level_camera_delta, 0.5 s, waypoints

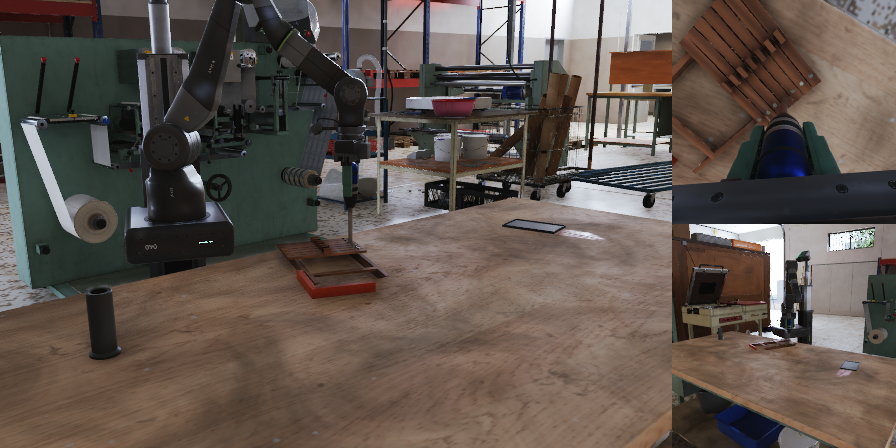R 31 261 1468, -1 100 0, 32 1 95, 36. Base. Camera 420, 0 23 97, 100 1 0

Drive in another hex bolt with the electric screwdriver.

R500506500500500500490 B500500500
